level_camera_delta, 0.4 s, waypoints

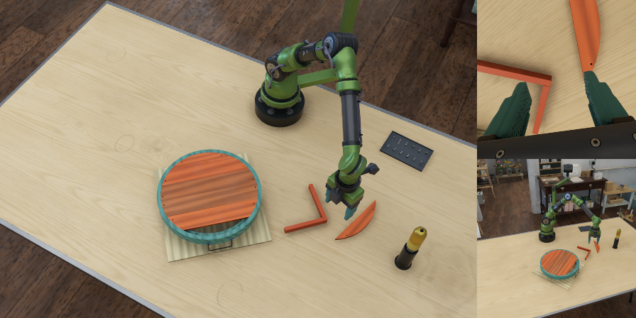R 282 1375 775, 0 100 0, 64 0 -76, 64. Camera 1468, 0 83 56, 100 1 0

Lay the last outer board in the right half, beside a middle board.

R556511476500493500500
